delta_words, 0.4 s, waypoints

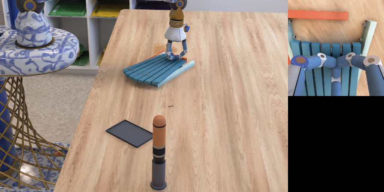R 127 861 1903, -5 100 -5, 40 -2 -92, 0, tips 0 -8 133, 7 4 133, -6 4 133. Base. Camera 903, 0 48 88, 100 0 0

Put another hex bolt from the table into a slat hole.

R right 0 open 2t500498500i501501500m499501500
